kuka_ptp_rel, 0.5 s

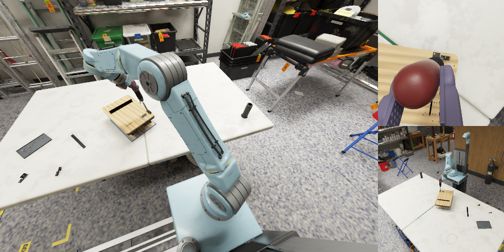R joints -24 38 15 68 -73 96 -123, 629 225 294, 31 -46 -83, -66 -73 15, 34. Torso joints 452. Base. Camera 10 158 673, 59 -21 -78, -34 -94 0

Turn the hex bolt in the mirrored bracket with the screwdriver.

PTP_REL {A1 3.39, A2 -3.32, A3 2.28, A4 5.78, A5 3.06, A6 -6.92, A7 5.20}
GRIP(25.0)
